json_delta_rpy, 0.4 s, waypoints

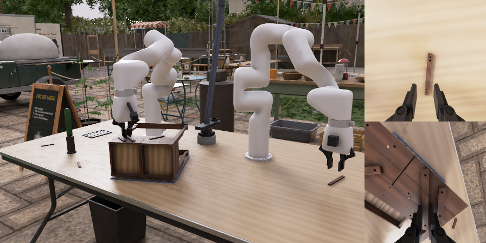R 544 -37 186, 0 0 -100, 92 -39 0, 11. L 153 688 73, 0 0 -100, 15 99 0, 32. Camera 1466 958 544, -77 -59 -23, -60 80 -3

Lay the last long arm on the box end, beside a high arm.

{"right": {"position": {"x": -1.7, "y": 0.5, "z": -2.8}, "rotation": {"roll": 0.2, "pitch": -0.3, "yaw": 0.0}, "grip": 0.00}}
